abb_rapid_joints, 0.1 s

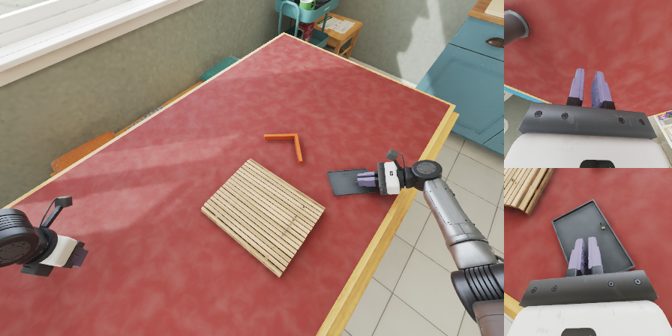R joints 39 41 -33 51 113 -78 85, 594 -380 25, 21 84 -50, 97 -24 0, 6. L joints 64 89 -83 129 77 -76 33, 331 420 129, 0 0 -100, -15 -99 0, 16. Torso joints 382. Base. Head 0 58. Camera 230 0 678, 54 0 -84, 0 -100 0
T_ROB_R: MoveAbsJ [39.1,41.4,-33.4,50.7,113.2,-77.5,85.1], vmax, fine, tool0;
T_ROB_R: g_MoveTo 6.2;
T_ROB_L: MoveAbsJ [64.2,88.8,-82.8,129.4,77.4,-76.2,33.2], vmax, fine, tool0;
T_ROB_L: g_MoveTo 15.8;
Set_torso [382.5];
Set_base [0.0,0.0,0.0];
Set_head [-0.3,57.6];

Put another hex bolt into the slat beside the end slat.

T_ROB_R: MoveAbsJ [39.0,41.7,-33.3,51.4,113.3,-77.6,85.6], vmax, fine, tool0;
T_ROB_R: g_MoveTo 0.0;
Set_base [0.1,0.2,0.0];
Set_head [-0.4,57.6];
